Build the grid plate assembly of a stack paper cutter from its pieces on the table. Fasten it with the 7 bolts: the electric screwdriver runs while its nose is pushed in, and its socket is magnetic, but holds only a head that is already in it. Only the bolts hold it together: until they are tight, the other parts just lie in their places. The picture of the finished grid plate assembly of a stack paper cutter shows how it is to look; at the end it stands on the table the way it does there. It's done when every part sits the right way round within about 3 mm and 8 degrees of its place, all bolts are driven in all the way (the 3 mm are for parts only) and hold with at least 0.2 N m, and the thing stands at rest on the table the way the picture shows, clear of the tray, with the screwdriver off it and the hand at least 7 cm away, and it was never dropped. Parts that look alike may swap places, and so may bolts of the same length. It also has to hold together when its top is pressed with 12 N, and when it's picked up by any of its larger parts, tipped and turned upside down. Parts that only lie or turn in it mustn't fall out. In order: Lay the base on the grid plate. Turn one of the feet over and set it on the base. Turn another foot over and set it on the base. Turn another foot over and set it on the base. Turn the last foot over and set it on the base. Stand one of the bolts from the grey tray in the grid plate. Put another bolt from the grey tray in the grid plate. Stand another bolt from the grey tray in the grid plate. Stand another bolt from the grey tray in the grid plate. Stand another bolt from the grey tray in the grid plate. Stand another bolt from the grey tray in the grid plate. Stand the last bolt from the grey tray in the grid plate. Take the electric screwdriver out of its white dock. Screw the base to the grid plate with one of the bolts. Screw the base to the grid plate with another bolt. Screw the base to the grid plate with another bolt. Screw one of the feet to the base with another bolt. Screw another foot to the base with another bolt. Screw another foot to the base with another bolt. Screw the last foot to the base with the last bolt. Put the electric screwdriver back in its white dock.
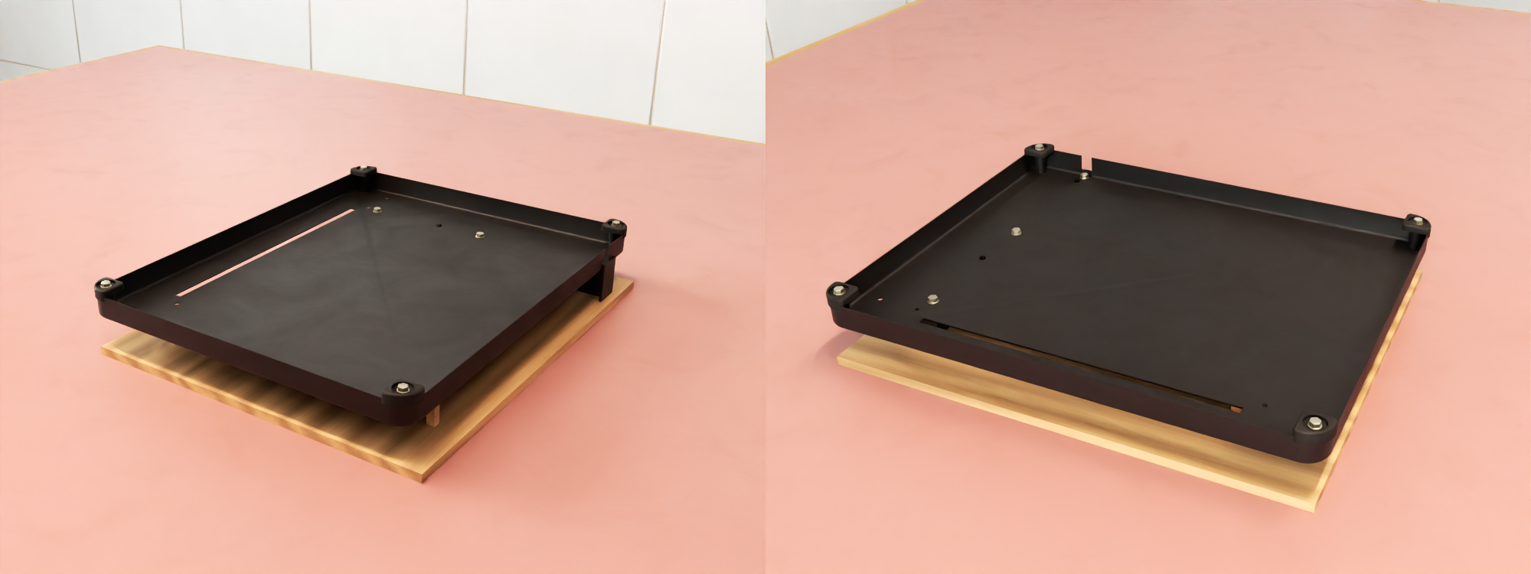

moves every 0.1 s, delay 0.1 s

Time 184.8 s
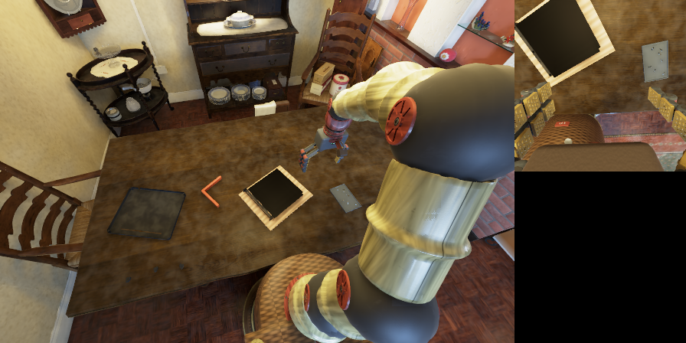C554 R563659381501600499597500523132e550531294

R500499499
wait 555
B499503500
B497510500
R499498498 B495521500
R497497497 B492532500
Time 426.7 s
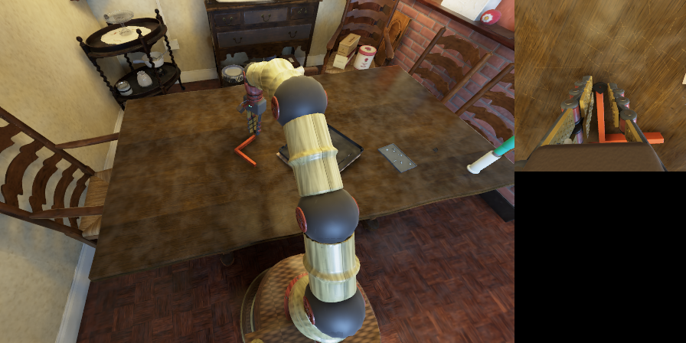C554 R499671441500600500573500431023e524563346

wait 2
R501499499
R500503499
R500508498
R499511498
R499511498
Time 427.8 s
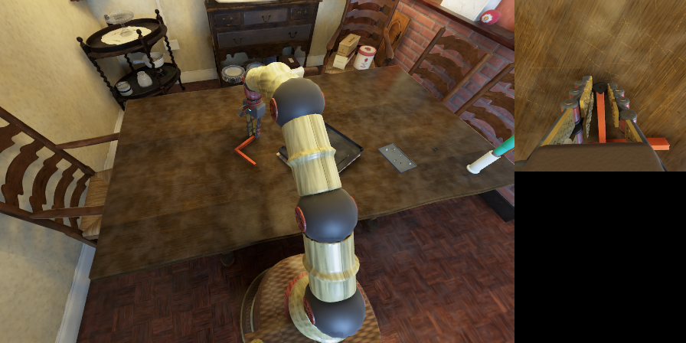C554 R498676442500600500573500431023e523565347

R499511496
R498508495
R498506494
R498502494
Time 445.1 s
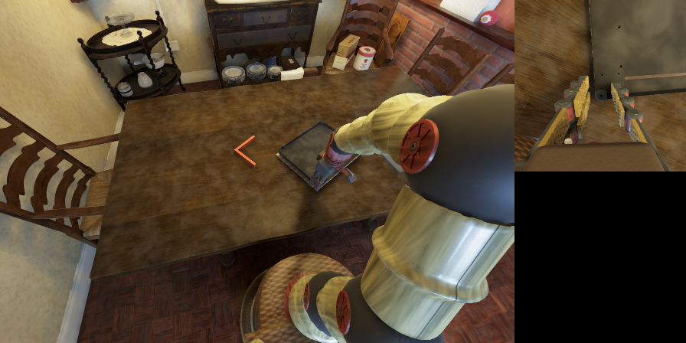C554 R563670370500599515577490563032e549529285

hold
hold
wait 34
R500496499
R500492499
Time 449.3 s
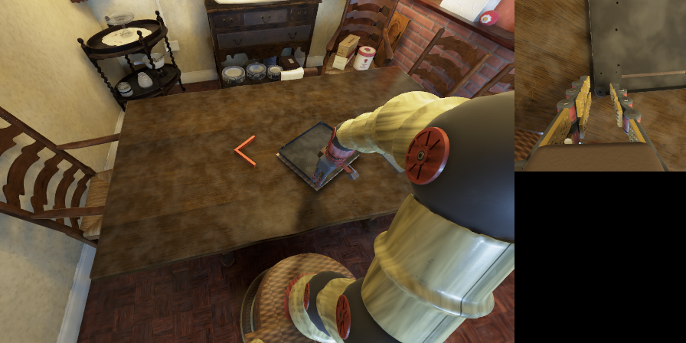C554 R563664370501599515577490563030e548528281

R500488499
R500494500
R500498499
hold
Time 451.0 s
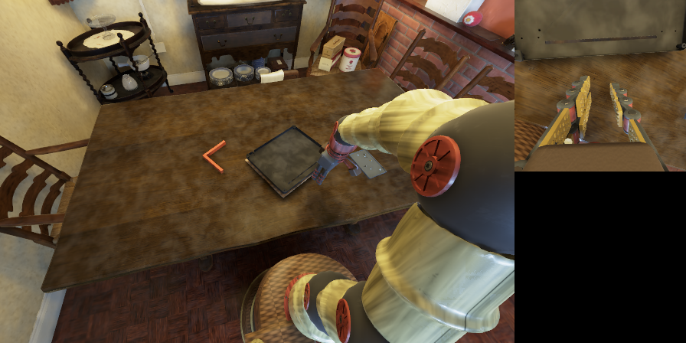C554 R562661370500599515577491563030e546528277

hold
hold
hold
hold
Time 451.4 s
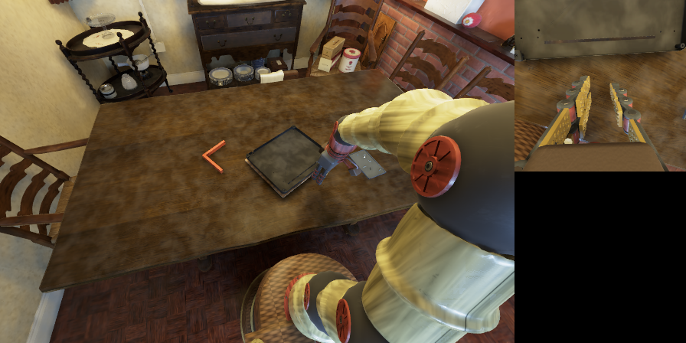C554 R563660370501599515577490563030e548527278

hold
hold
hold
hold
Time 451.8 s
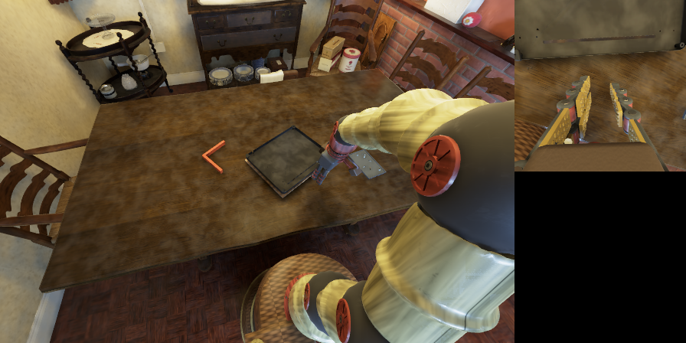C554 R563661370501599515577490563030e548527278

hold
R501496499500501500500
R503493500500502500503
R511490503500508501500
R521489507499515502500
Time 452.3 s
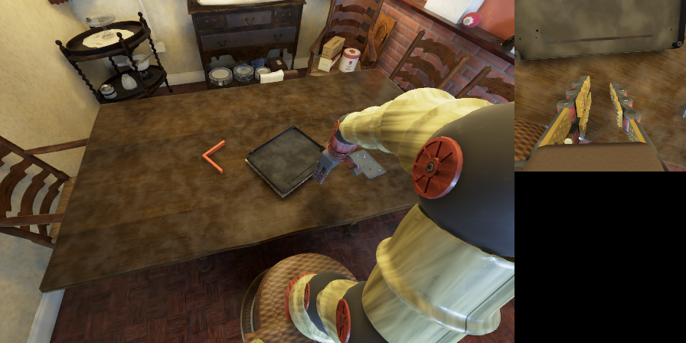C554 R564659370501599515579490561030e548527277

R533491513499523504500
R543494517498529504500
R549498519498533504500
R550499521498534504500
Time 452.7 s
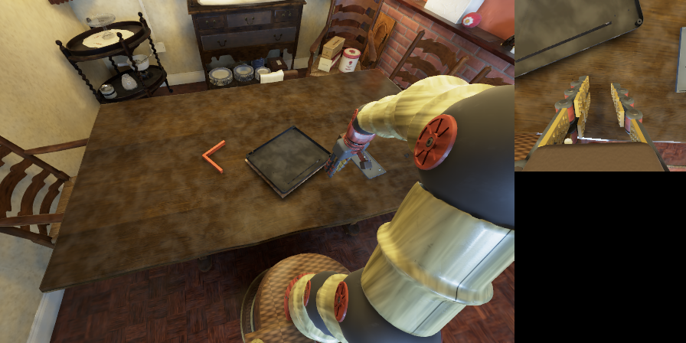C554 R578656376500599512595496531033e551528283

R551500521498534504500
R553500520498534503500
R554501519499534502500
R553502518499533502500
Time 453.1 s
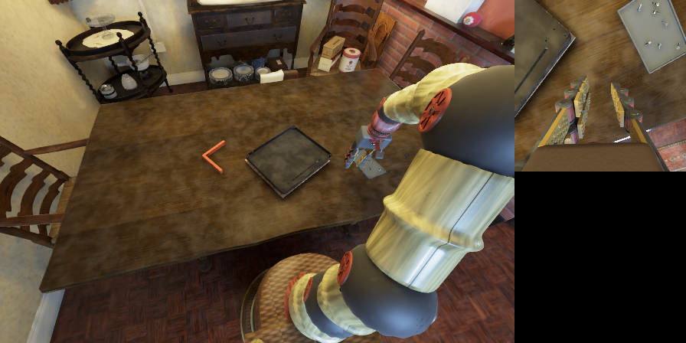C554 R599657384499600509599503483033e560531296

R551501518498532502500
R549499517498531501500
R549498517499531501500
R549498517499531501500
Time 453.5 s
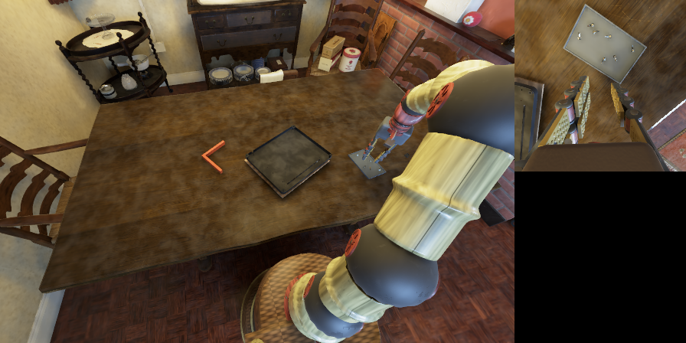C554 R617658391499600507584505446033e570537307

R550498519498531501500
R550498521498530500500
R549498521498529500500
R548497520499529500500
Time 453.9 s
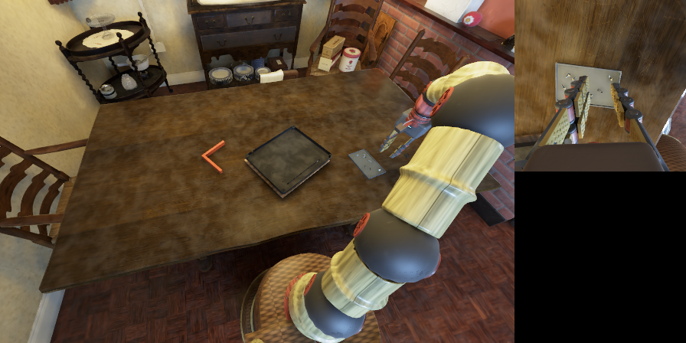C554 R640658400499600504549504413033e582546317

R548500519499529500500
R549505518499529500500
R547512518499527500500
R544518518499526499500
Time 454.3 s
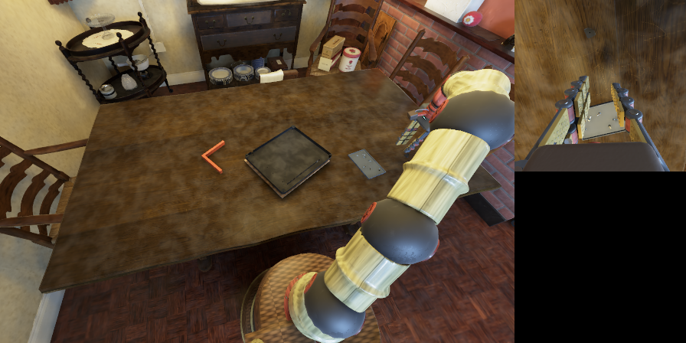C554 R660659408499600501509501400033e595559327

R536525515499522499500
R530530510499518499500
R521528506500512499500
R511522504500507499500
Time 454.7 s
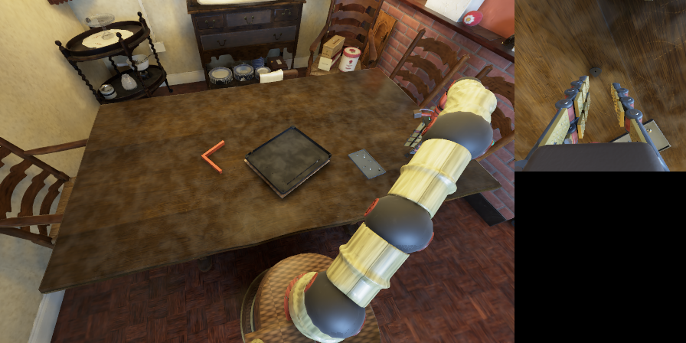C554 R674671413499600499480499402033e606576335

R503511503
hold
R499499499501500499500
hold
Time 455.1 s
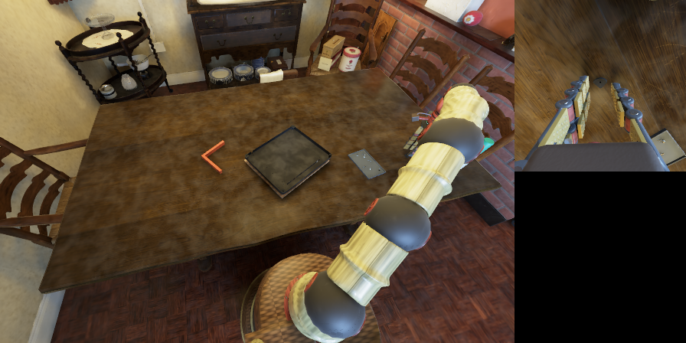C554 R676675414500600499476499403033e609582338

hold
hold
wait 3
R499499499
R499504499
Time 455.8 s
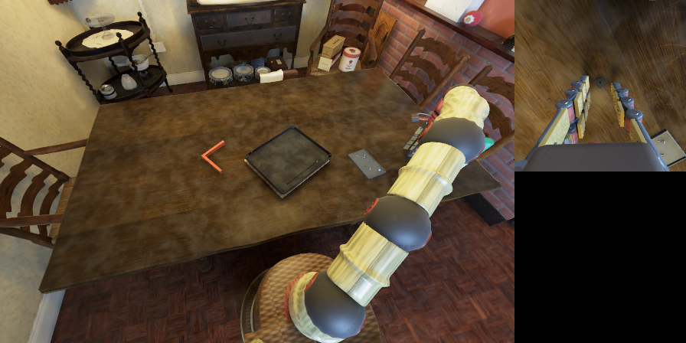C554 R676676414500600500476500403033e608582338

R499509499500501500500
R499511499
R499509499
R499506499
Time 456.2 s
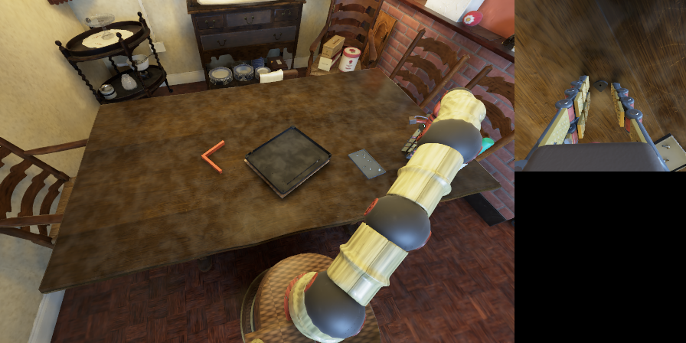C554 R676680414500600499475499403033e609584338

R499504498
hold
hold
hold
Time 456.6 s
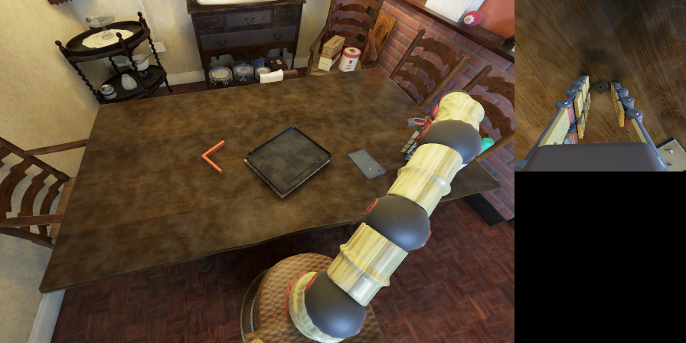C554 R676682414500600500475500403033e609584338

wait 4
R500499499500500500486
R499500499
hold
hold
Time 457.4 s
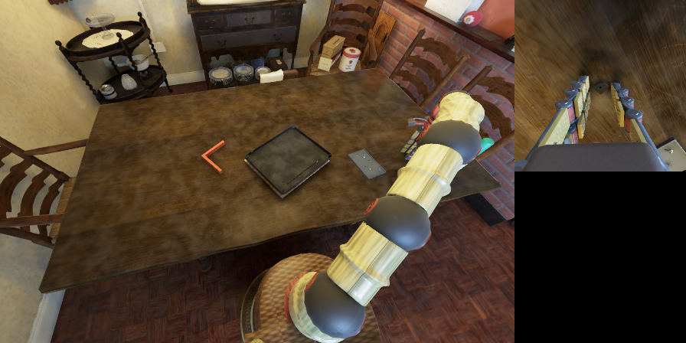C554 R677682415500600500475500403032e609584338

hold
hold
hold
R499499499500500500495
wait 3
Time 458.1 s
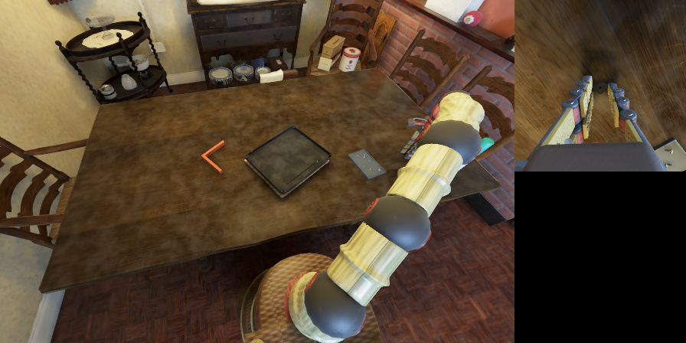C554 R676682415499600500475500403023e609584338

hold
R499498499
R498493499
R495486499
R490471500
R481462500500498500500
R469460500500497500500
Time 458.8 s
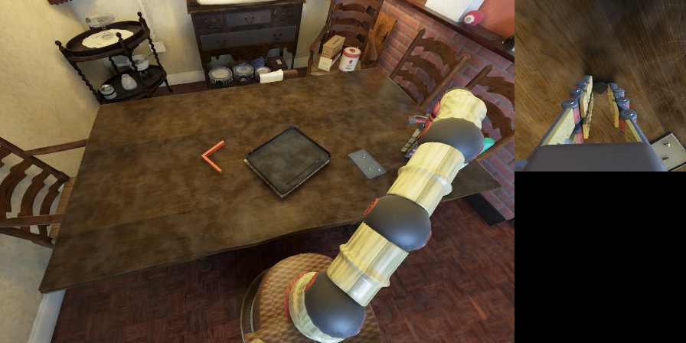C554 R675677414500600500475500403023e607581337

R458466500500496500500
R451477503499495500500
R447487505499494500500
R446496505499493501500
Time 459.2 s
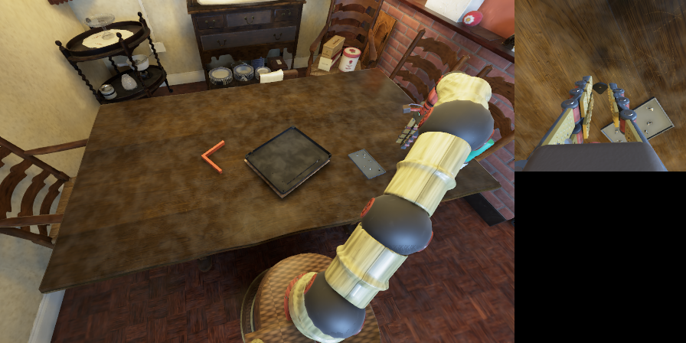C554 R660664416501600500480500402023e597567335

R446496503500493501500
R445496501500493501500
R443495501500493501500
R443498503500492501500
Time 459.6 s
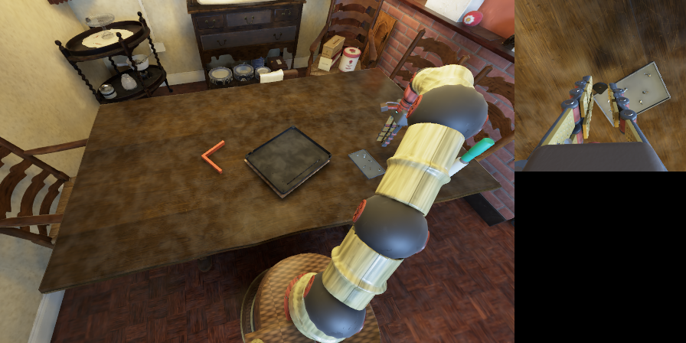C554 R638663417500600500490500401023e586559332

R444499505500492501500
R445498505500492501500
R445496505500492500500
R445496504500492500500
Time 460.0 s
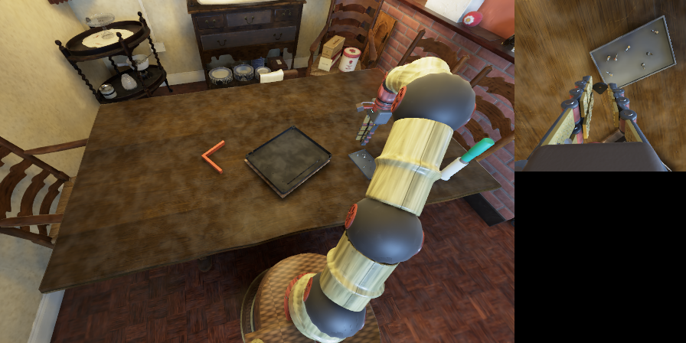C554 R615663419500600499501499400023e575553331

R444498504500492501500
R445499505500492501500
R446498506500491501500
R445496505500491501500
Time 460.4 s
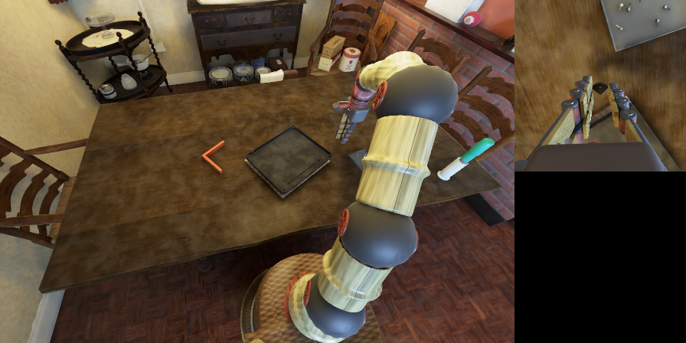C554 R593663421500600499513499401023e565549330

R444496503500491501500
R443497501501491501500
R443498502500491501500
R444499503500491500500
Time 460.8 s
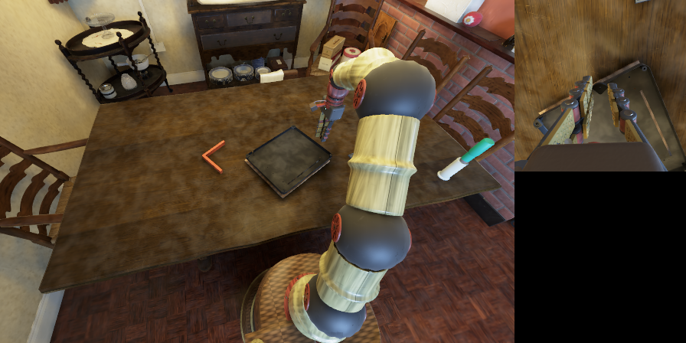C554 R571662423500600499525499403023e555547329

R446501504500491500500
R446501504500491501500
R445499505500491501500
R444497506500491501500
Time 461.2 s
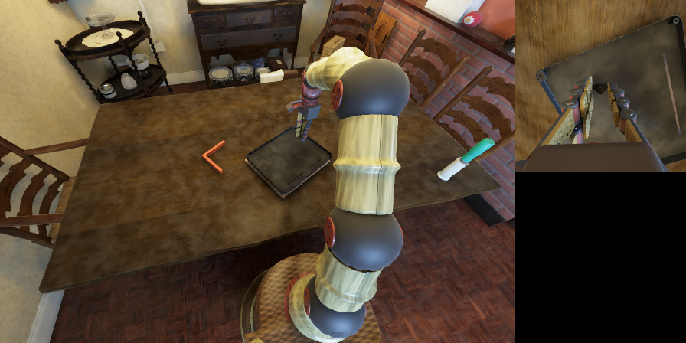C554 R549663425501600499537499407023e546548330

R444496506500491501500
R444497505501491501500
R444500505501491501500
R444500505500492501500
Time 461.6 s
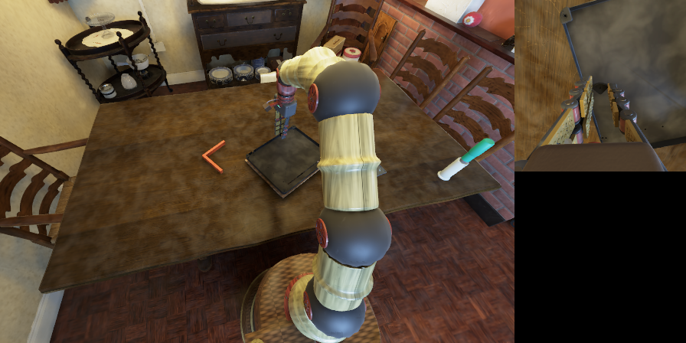C554 R526662427501600499549499413023e537549332

R443500505500492501500
R443499505500492501500
R444497505501492501500
R444498504500492501500
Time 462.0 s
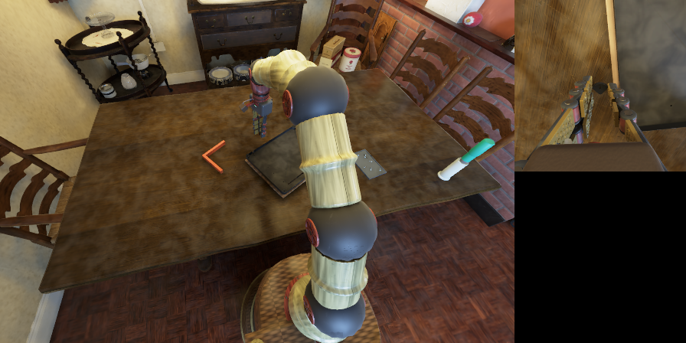C554 R502663430501600499559499419023e527553335

R444500503500492501500
R445504502500493501500
R448507502501494501500
R454514502501494501500
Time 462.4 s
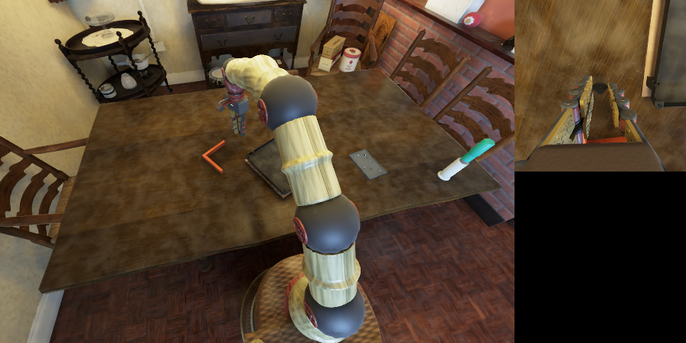C554 R479663431501600499567499426023e516560339

R463519501501495501500
R477520501500497501500
R488515501
R497507500
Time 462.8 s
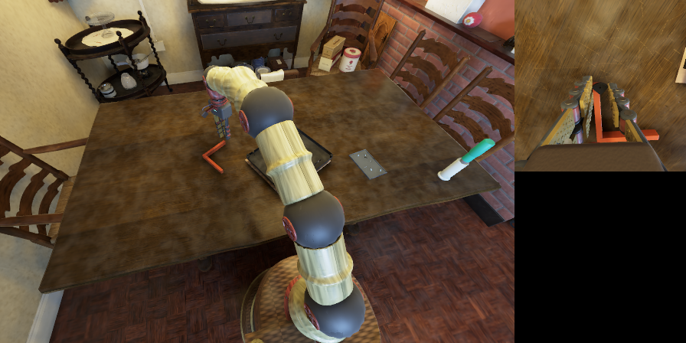C554 R464671432501600499572499431023e507567342

hold
hold
hold
hold
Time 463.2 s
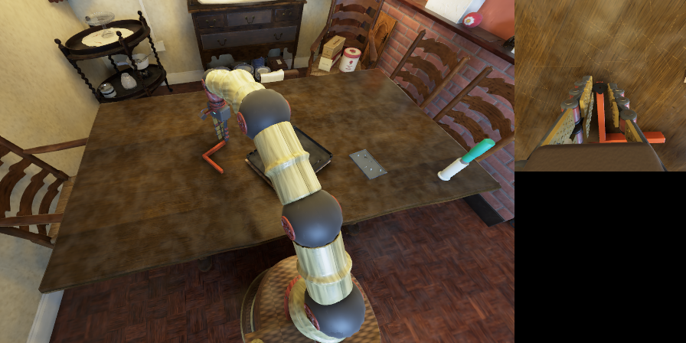C554 R462673432500600499572500431023e506569343

hold
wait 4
R501501499
R501504500
R501507500500499500500
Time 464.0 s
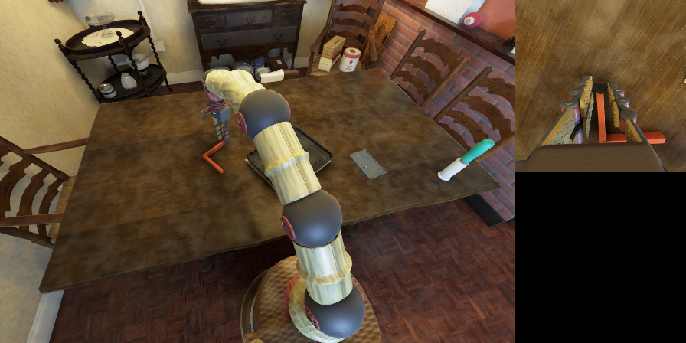C554 R462674432500600499572500431023e506569343

R501508500
R501508499
R501506500
R500506500
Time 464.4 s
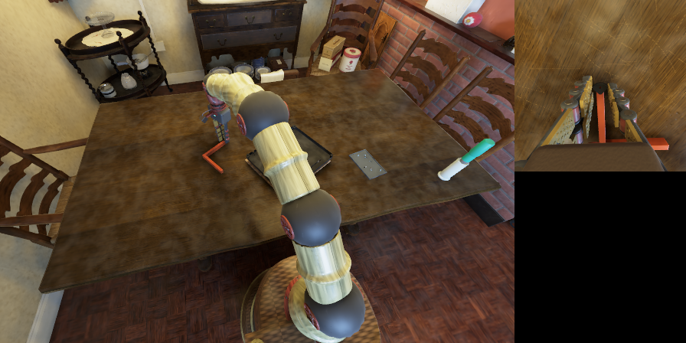C554 R462677433500600499573500432023e506570344

R500509499
R499509498500500500504
R498507497
R497503496
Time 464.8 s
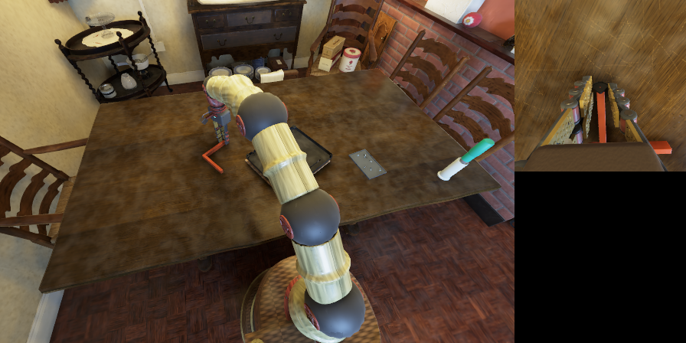C554 R462679433500600499573499432023e505572345

R497500495
hold
hold
hold
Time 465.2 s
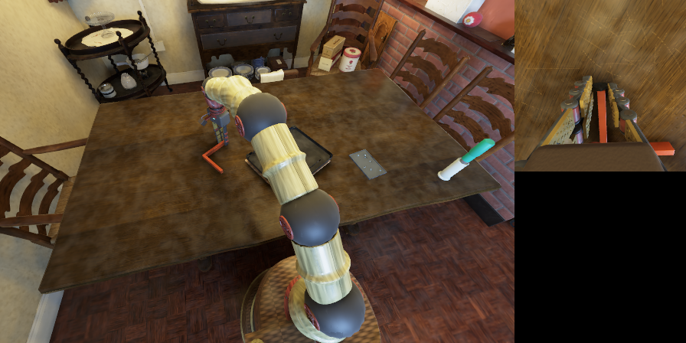C554 R461680432501600500573499432023e505572344

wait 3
R501497499499500501500
R503495501497500503500
R505492503494500507500
R506489505490500510500
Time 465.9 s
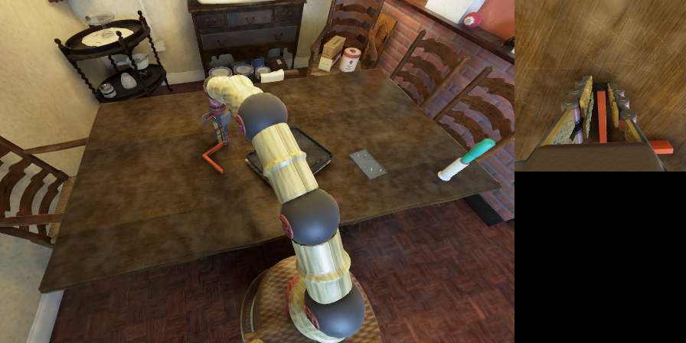C554 R462679432498600497573499432023e506572345

R506488504485501514500
R504489502481501518500
R501489499479500520500
R498491495480500520500
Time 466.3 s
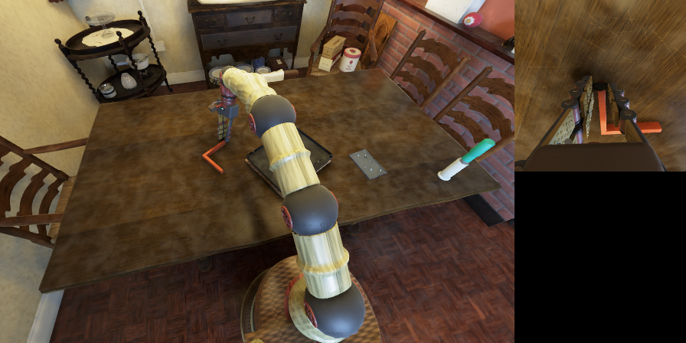C554 R463676434478595476572499431023e512579353

R495493492483500517500
R493496489487500513500
R493499490491500509500
R495501491494500506500
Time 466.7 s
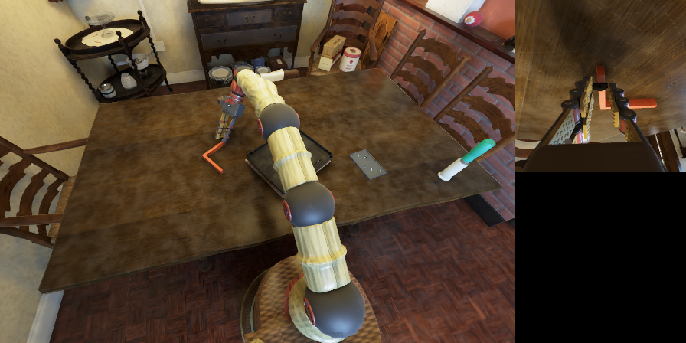C554 R460674431460581457573499431023e517591361

R497502494
R499502496
hold
hold
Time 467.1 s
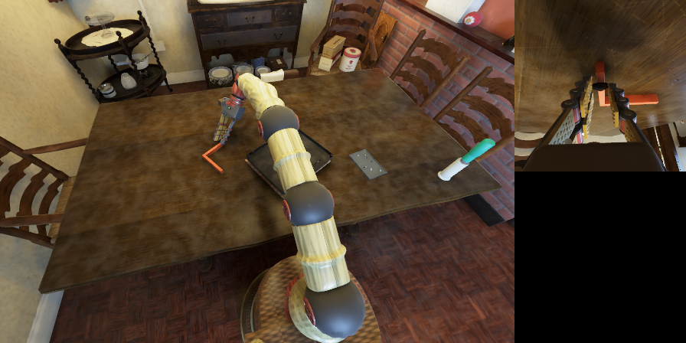C554 R459675429457578454573499431023e517594363

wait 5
R501498499500500500515
R501498499500500500508
hold
hold
hold
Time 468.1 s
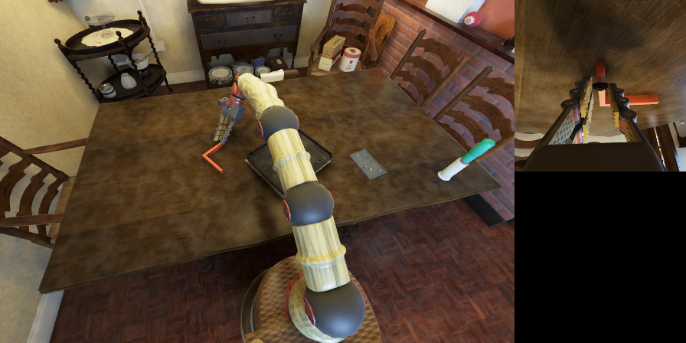C554 R459675429457578454573499431025e517594363

hold
hold
hold
hold
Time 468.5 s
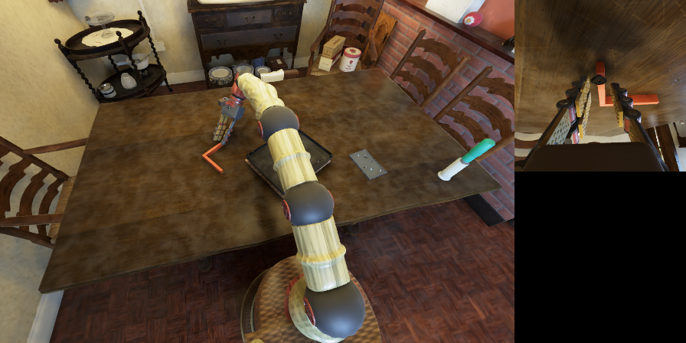C554 R459675429457578454573499431031e517594363

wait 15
R501496498
R501493498500500500497
R501489499502499500500
R500487501504497500507
R500489501509492498500
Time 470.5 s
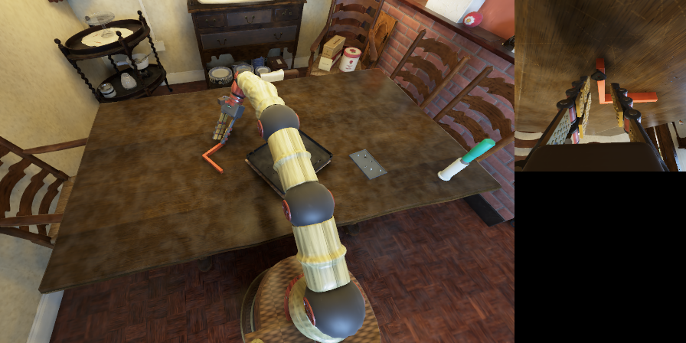C554 R459673429458578455573500432031e517593362

R501495502516487496500
R502499502521483494500
R502500501523481493500
R502500502522479491500
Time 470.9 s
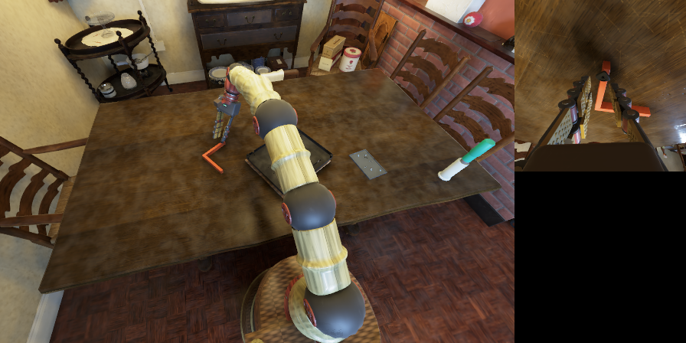C554 R459672431470589467585509448028e514585358

R502500503521478490500
R501501504520478489500
R501501504519478488500
R501502503515482489500
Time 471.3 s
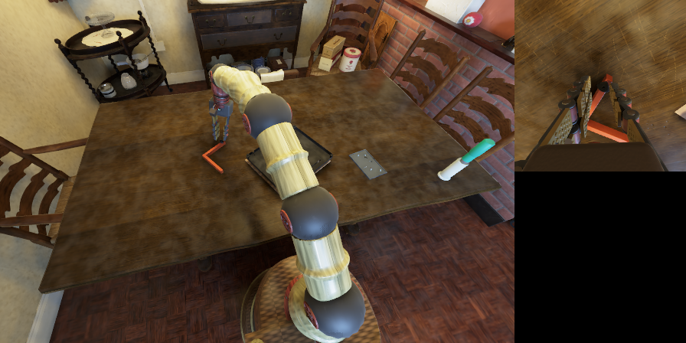C554 R459673433490599488598508479028e509575349

R501504501510487492500
R502506500505493495500
R502506500
R502503499
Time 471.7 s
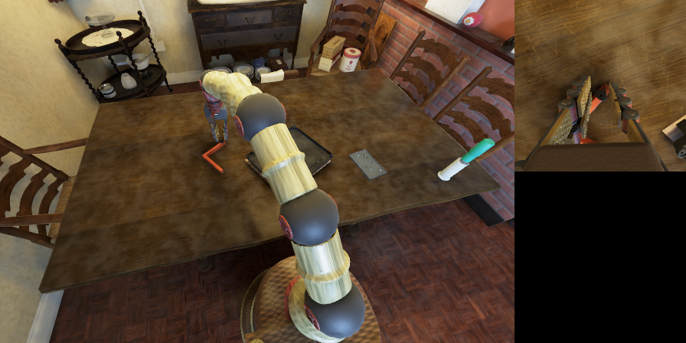C554 R459675434501600499600499496028e505572345

R501501498
hold
hold
hold
hold
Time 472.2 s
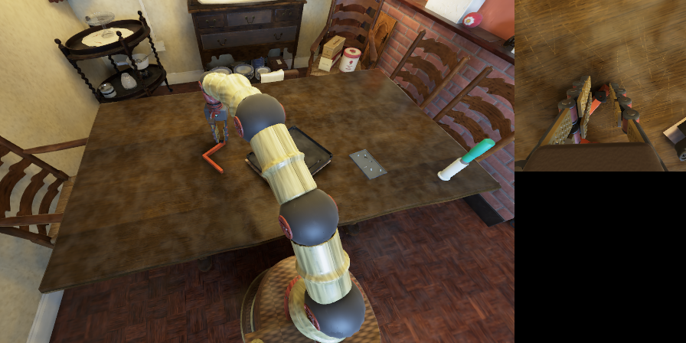C554 R459676434501600499600499496028e504572345

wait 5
R501499498
hold
R501500498
R500500498
hold
